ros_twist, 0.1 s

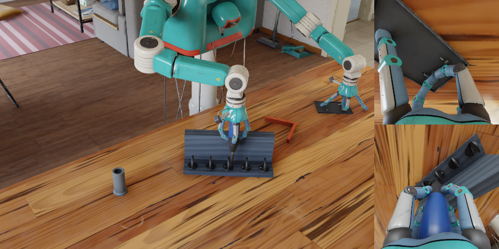R 496 -364 909, 1 0 -100, -75 66 -1, 28, tips 0 -20 123, 20 0 122, 0 21 123, -22 0 122. L 542 318 762, 0 0 -100, -63 78 0, 0, tips 0 5 111, 94 0 110, 0 -6 111, -92 0 112. Base. Camera 1241 -1269 1702, -62 57 -54, 68 73 0

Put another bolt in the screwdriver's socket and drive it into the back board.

right_twist: {linear: {x: 0.000, y: 0.000, z: 0.000}, angular: {x: 0.00, y: 0.00, z: 0.00}}
right_gripper: {position: 0.013}
right_thumb: {thumb_x: 0.000, thumb_y: 0.000, thumb_z: 0.009}
right_index: {index_x: 0.000, index_y: 0.000, index_z: 0.000}
right_middle: {middle_x: 0.000, middle_y: 0.000, middle_z: 0.000}
right_ring: {ring_x: 0.000, ring_y: 0.000, ring_z: 0.000}
left_twist: {linear: {x: 0.001, y: -0.001, z: 0.005}, angular: {x: 0.00, y: 0.00, z: 0.00}}
left_gripper: {position: 0.000}
left_thumb: {thumb_x: 0.000, thumb_y: 0.000, thumb_z: 0.000}
left_index: {index_x: -0.021, index_y: 0.000, index_z: 0.016}
left_middle: {middle_x: 0.000, middle_y: 0.000, middle_z: 0.000}
left_ring: {ring_x: 0.018, ring_y: 0.000, ring_z: 0.017}
cmd_vel: {linear: {x: 0.000, y: 0.000}, angular: {z: 0.00}}
